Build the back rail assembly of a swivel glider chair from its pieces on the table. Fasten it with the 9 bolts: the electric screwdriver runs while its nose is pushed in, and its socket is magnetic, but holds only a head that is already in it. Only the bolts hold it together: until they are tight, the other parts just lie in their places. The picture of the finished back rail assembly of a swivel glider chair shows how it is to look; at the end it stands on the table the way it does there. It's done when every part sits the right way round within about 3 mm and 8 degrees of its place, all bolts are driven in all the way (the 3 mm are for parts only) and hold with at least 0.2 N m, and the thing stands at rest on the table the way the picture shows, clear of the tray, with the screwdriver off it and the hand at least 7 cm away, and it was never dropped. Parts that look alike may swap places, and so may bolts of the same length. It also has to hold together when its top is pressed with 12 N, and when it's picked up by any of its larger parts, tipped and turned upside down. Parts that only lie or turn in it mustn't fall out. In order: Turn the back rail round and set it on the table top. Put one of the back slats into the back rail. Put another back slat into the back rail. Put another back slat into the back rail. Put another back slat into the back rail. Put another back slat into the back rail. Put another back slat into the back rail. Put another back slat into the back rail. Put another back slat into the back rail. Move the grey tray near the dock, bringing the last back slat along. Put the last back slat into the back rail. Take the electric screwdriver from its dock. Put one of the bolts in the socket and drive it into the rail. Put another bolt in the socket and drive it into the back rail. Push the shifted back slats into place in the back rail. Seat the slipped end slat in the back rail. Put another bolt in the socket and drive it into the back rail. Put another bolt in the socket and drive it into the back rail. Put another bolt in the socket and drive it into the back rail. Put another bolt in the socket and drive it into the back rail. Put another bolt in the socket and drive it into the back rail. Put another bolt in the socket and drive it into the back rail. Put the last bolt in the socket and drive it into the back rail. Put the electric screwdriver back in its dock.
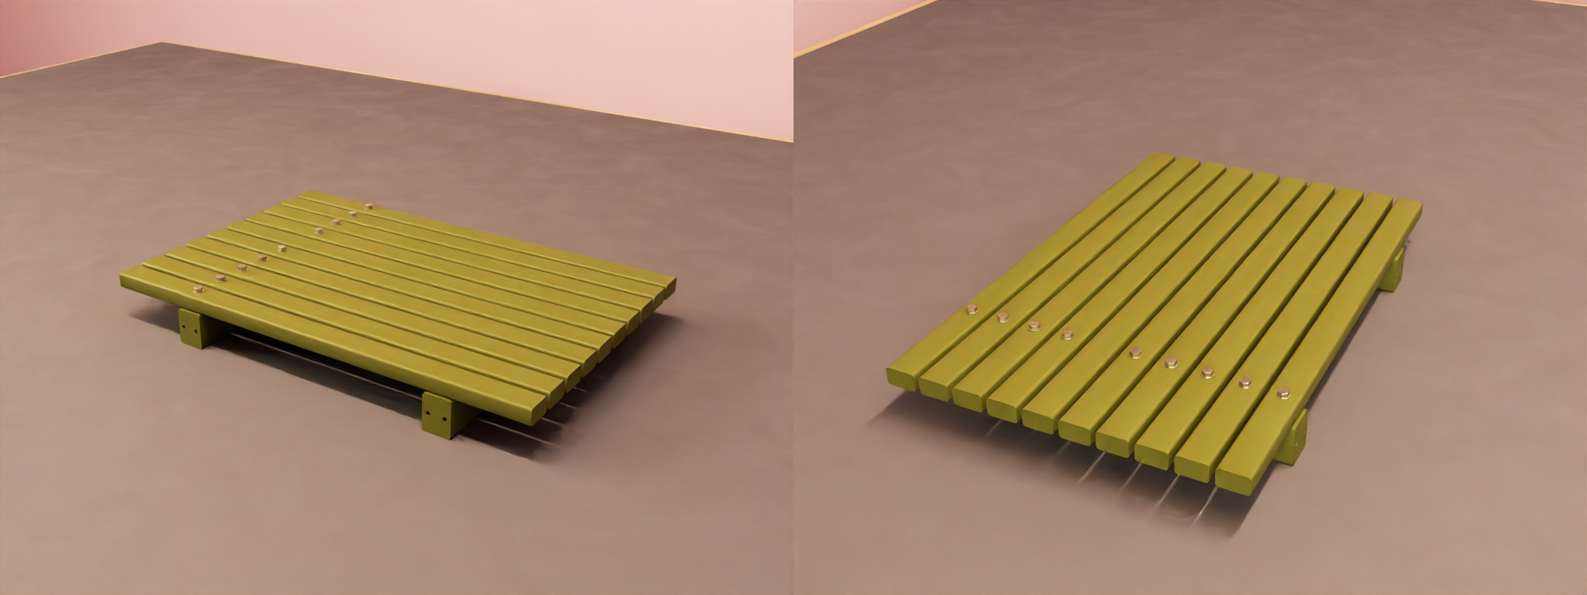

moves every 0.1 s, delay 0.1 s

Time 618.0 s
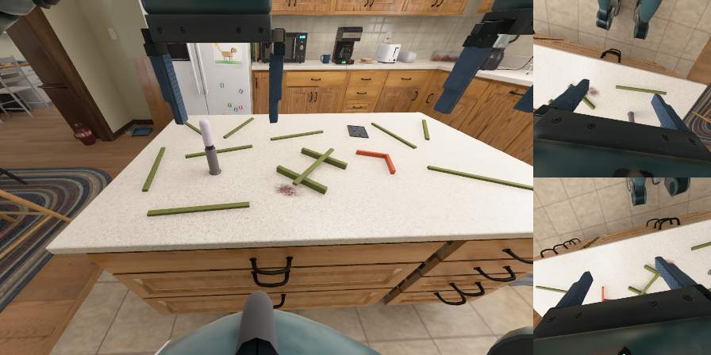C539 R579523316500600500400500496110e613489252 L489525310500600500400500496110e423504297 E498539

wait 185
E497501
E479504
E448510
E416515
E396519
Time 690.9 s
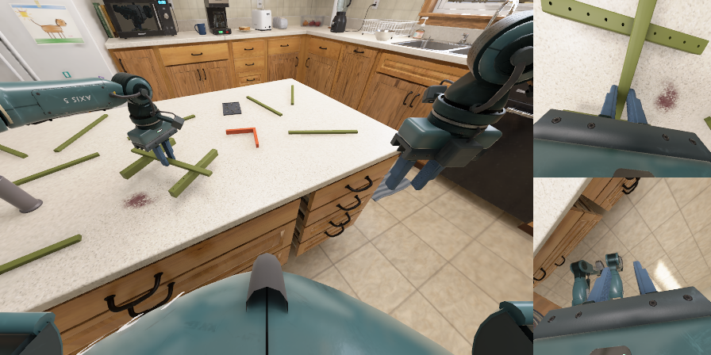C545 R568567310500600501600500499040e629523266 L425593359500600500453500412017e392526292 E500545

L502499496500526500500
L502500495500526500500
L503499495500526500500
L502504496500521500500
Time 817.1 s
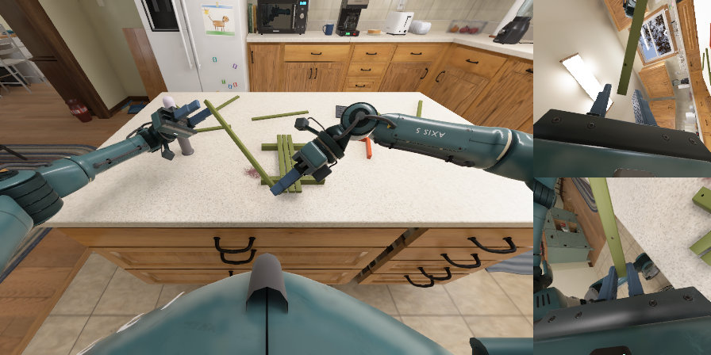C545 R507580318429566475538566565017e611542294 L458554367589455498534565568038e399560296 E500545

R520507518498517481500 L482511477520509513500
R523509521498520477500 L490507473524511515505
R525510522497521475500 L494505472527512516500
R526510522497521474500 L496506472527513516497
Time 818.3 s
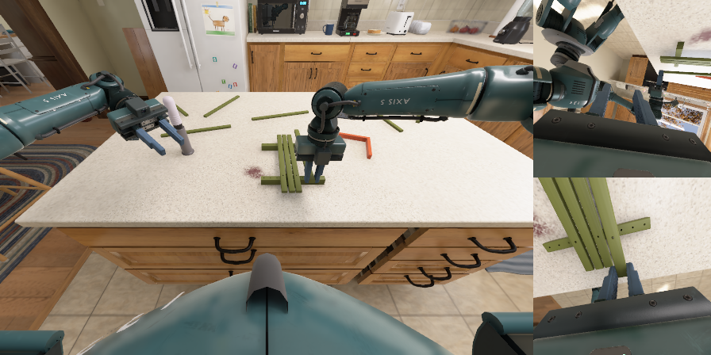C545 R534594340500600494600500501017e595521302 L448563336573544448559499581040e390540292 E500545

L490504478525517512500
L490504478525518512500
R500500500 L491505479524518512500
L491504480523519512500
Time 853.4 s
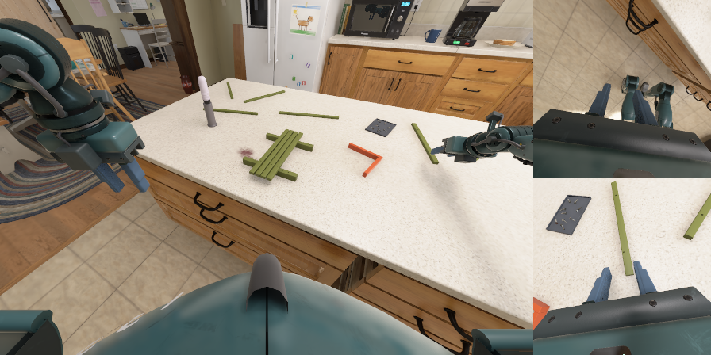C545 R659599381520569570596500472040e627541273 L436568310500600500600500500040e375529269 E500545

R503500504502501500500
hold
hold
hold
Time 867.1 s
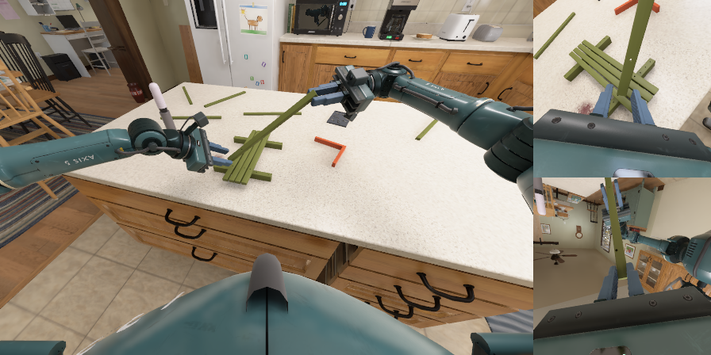C545 R527542358405507470530539413017e600540303 L474588360559564549531538413033e383545284 E500545

L505506504
L502503502
hold
L500500500500500500468
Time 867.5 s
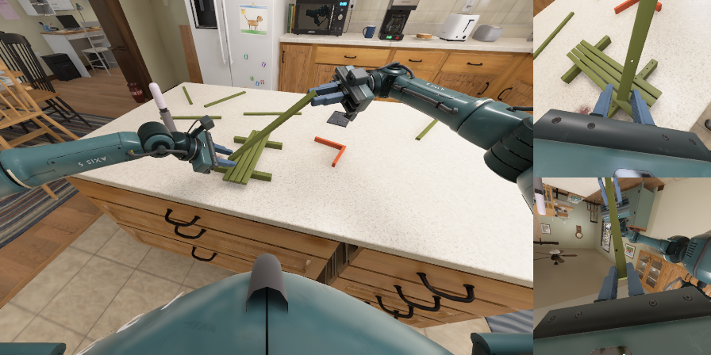C545 R527542358405507470530539413017e600540303 L475590361559564549531539413033e385547286 E500545

hold
hold
hold
hold
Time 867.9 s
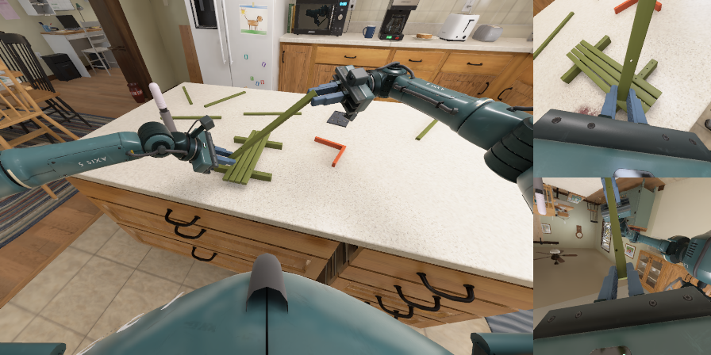C545 R527542359405507470530539413017e600540303 L476590361559564549531539413017e385547286 E500545

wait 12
R500500500500500500517
hold
hold
hold
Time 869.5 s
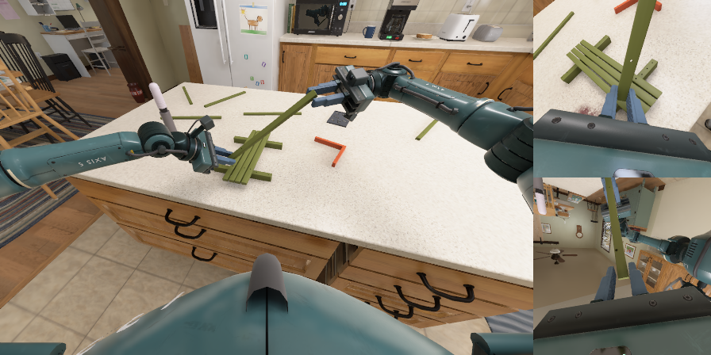C545 R527542359405507470530539413032e600540302 L475590361559564549531539413017e385547286 E500545

R503500501500500500503
R513499504
R523501504501499498503 L499500500498497501500
R531506496506495492500 L496500499492490503500
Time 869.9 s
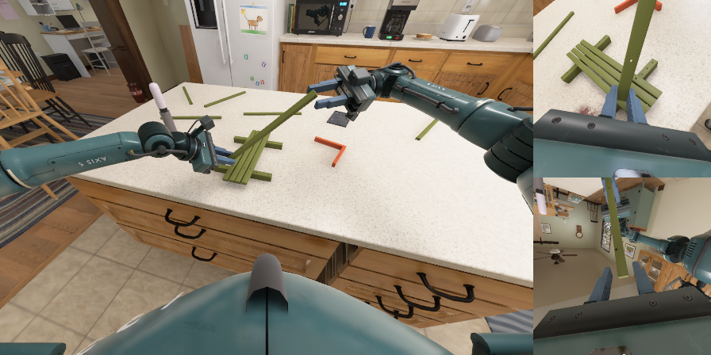C545 R531542360405507470530539413040e600540303 L475590361559564549531538413017e385547286 E500545

R532511484512492487500 L493500498486484505500
R527513473516489483500 L490500498482479506500
R521516466518487480500 L490500497480477507500
R518517464519487479500 L490500496479476507500e517484517
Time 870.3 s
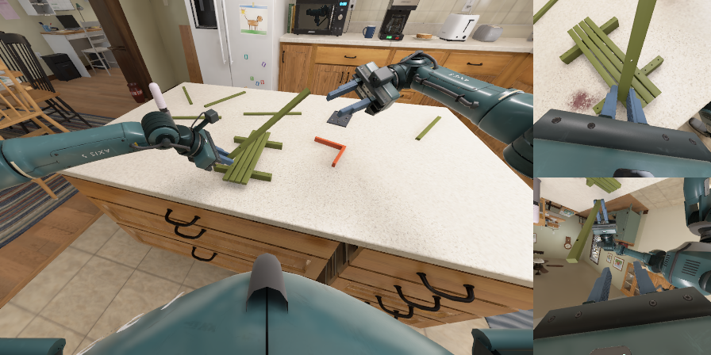C545 R542546353411528463546545423040e604536300 L473591361544576547547525415017e388544290 E500545

R518518465520487479500 L490499495479476507500
R519517466520487479500 L490499495479476507500
R520518466519487478500 L490500494479476507500
R520517467519487479500 L491499494480476507500
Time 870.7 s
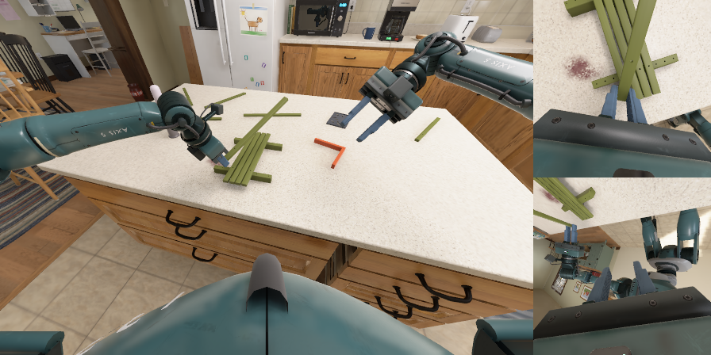C545 R550555338433564462573545448040e614529290 L468592359520593532573507433017e396540297 E500545

R520516468519487479500 L491498493480476508500
R520514469519487479500 L491500493480476508500
R521512469519488479500 L493504494482479506500
R521513469518488479500 L496514496488486504500
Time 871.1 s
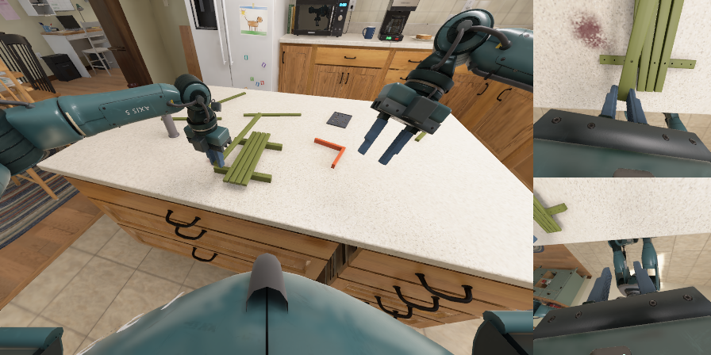C545 R559563323468592477594527478040e624525276 L464592356501600502594500466017e408536305 E500545

R520513471517488480500 L499518498495494502500
R516510476515489483500 L499512500
R511507483511492488500
R506504492505496494500 L500500500
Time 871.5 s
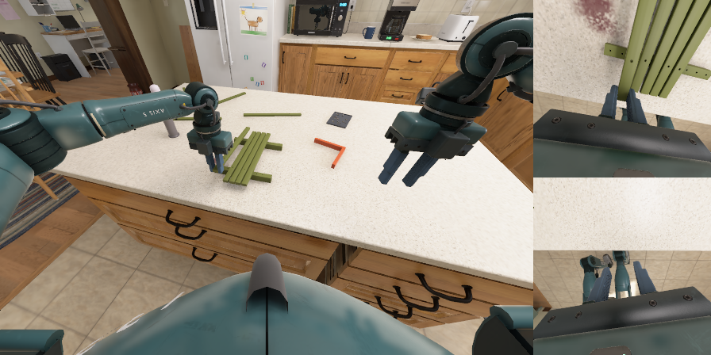C545 R567568312496600498600504498040e629526267 L463598355498600494597500475017e410539306 E500545

R502501498501499498500
hold
hold
hold
hold
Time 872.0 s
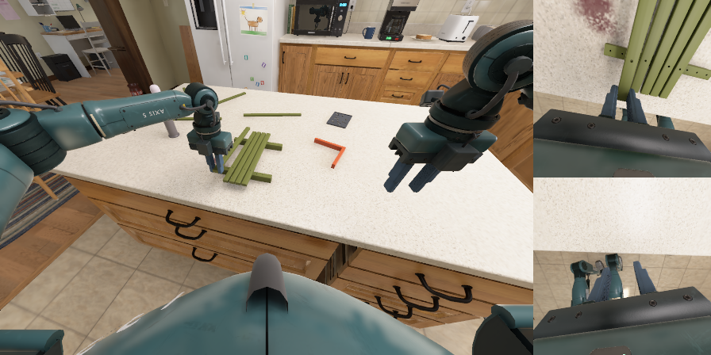C545 R568568310500600501600500500040e629526267 L463598355498600494597500475017e409539306 E500545

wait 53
L502503499
L505508499
L505509499
L502507500
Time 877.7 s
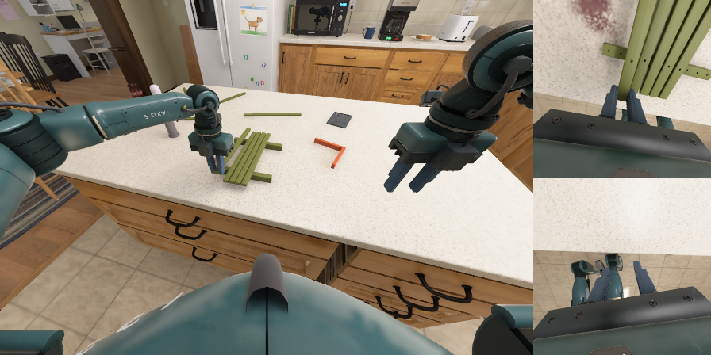C545 R568568310500600501600500500040e629526267 L464599355498600494597500475017e410539306 E500545

L500506500
L500505499
L500504500
L500503500
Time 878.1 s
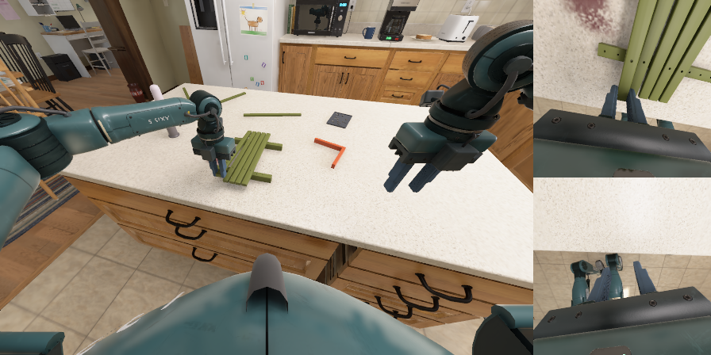C545 R568568310500600501600500500040e629526267 L464602354499600494597500475017e410541306 E500545

L500502500
L499501500
hold
hold
L500500500
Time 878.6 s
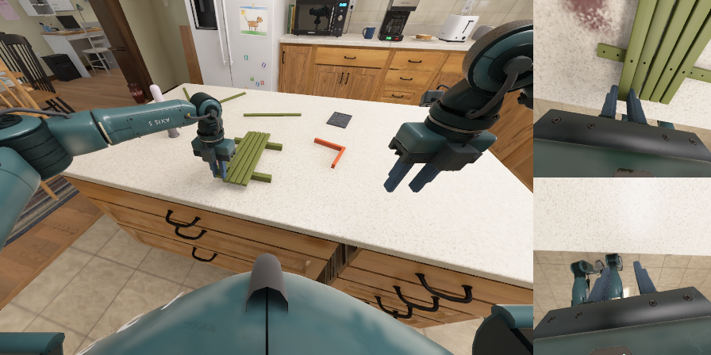C545 R568568310500600501600500500040e629526267 L464603354499600495597500474017e410541306 E500545

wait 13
L498500501499501500500
L495500502499502500500
L494501502499503500500
L494503502500503500500
L496506501502502499500
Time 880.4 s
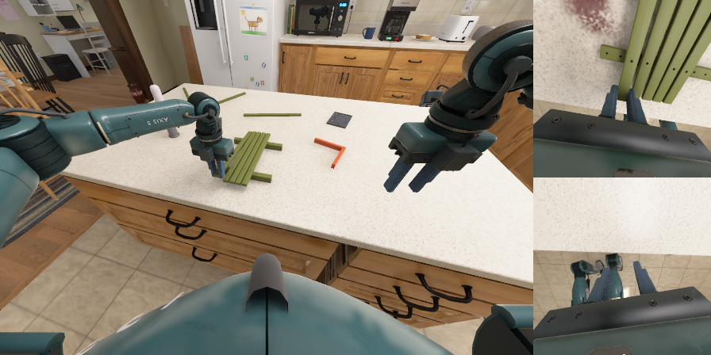C545 R568568310500600501600500500040e629526267 L462603355499600494596499471017e409541306 E500545

L498508500503501499500
L500508500503500499500
L501507500
L501504500501500500500
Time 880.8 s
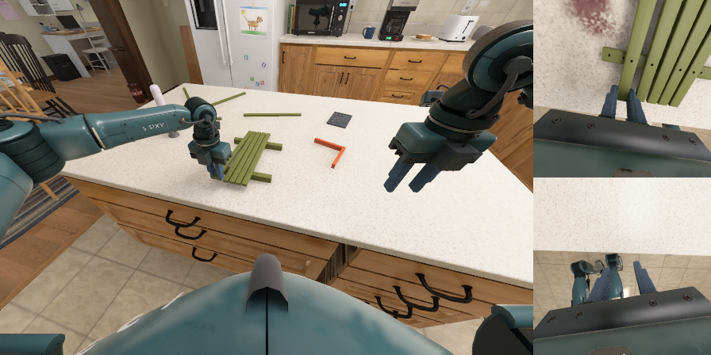C545 R568568310500600501600500500040e629526267 L462606355500600499595499470017e407543304 E500545

L500502500500500500515
L500501500499500500505
L500498500
L500490500
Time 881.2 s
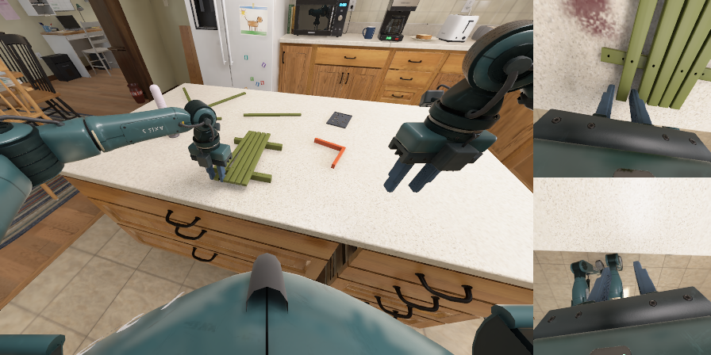C545 R568568310500600501600500500040e629526267 L462607355500600500595499470023e407543304 E500545

L498483501500499500500
L491486502501497500500
L484493504501495500500
L479499505
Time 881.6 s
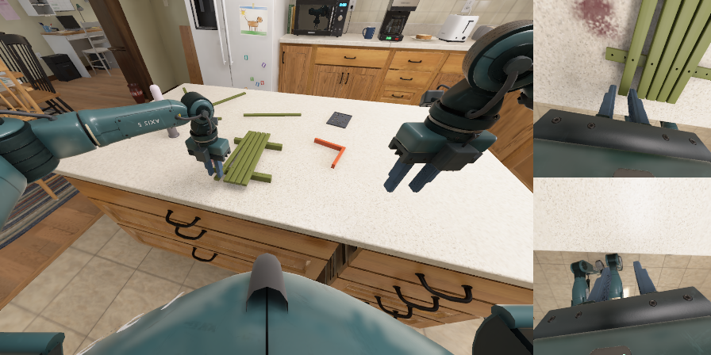C545 R568568310500600501600500500040e629526267 L459602356500600500596500473022e404541303 E500545

L481503505
L489508502
L498512500
L505509498
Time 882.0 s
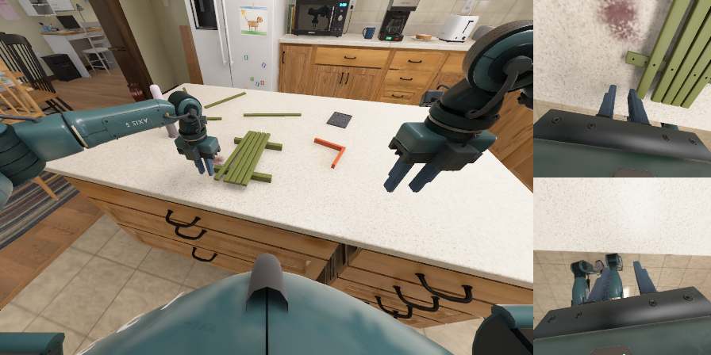C545 R568568310500600501600500500040e629526267 L453604357501600500597500475022e402542302 E500545

L509505498
L509502498
L506501498
L505500499
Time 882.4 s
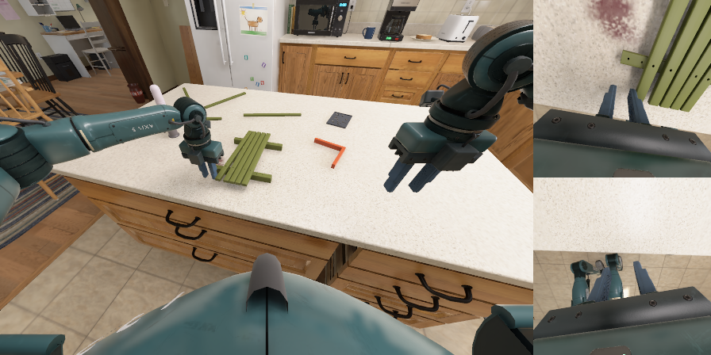C545 R568568310500600501600500500040e629526267 L456606357500600500597500475022e404543303 E500545

L504500499
hold
hold
L498499501
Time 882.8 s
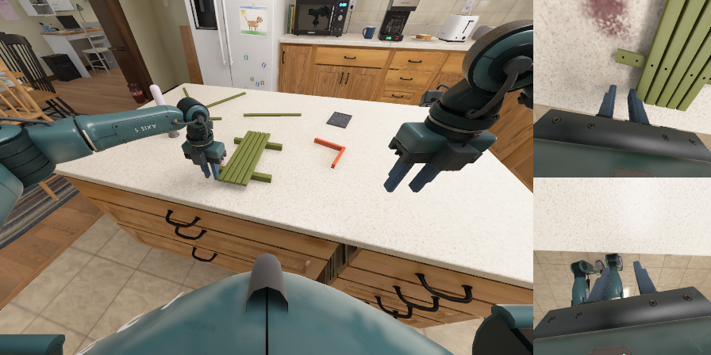C545 R568568310500600501600500500040e629526267 L457606356500600500597500475022e404543303 E500545

L496497501
L495491501
L496485501
L498480500
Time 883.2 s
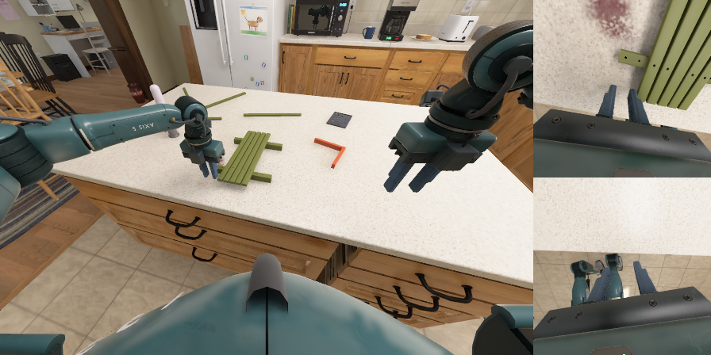C545 R568568310500600501600500500040e629526267 L456603357500600500597500475022e403541302 E500545

L500480500
L500488499
hold
hold
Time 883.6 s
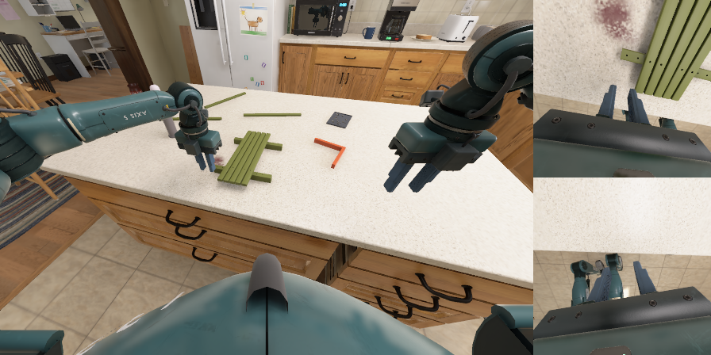C545 R568568310500600501600500500040e629526267 L456597356500600500597500475022e403539302 E500545

hold
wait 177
L499499499500500500505
R499497500 L496494491500498500500
R499495499 L491487481500497500504
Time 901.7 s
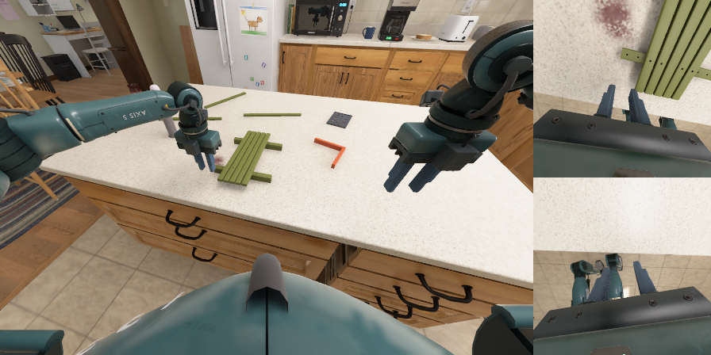C545 R568568310500600501600500500040e629526267 L455597356500600500597500475027e403539302 E500545

R499496499 L486479471500495500500
L484475463500494500504
L483473459499493500500e471486473
R500500500 L482473457499493500505
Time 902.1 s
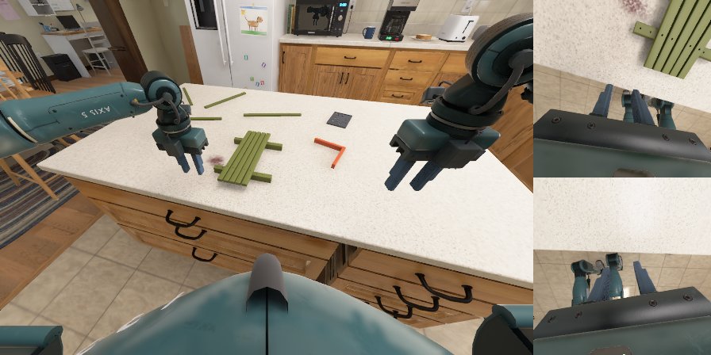C545 R568567310500600501600500500040e629526267 L449588342500600501598500483033e393536295 E500545

L482472456499493500500
L483473456499493500500
L483473457499493500500
L483474459499494500500
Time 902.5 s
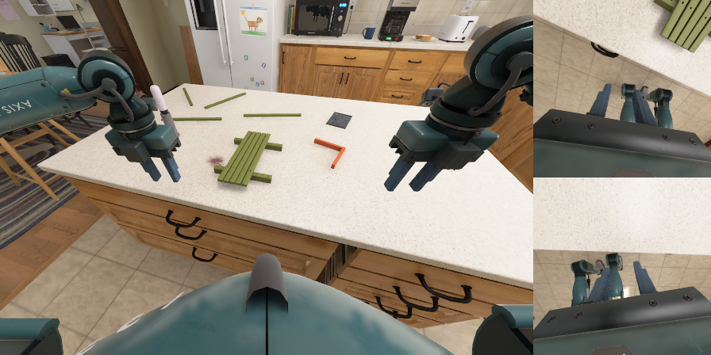C545 R568567310500600501600500500040e629526267 L442576324501600501600499493038e382532282 E500545

L485479466499495500500
L489484475499496500505
L494491486
L498497495499499500500
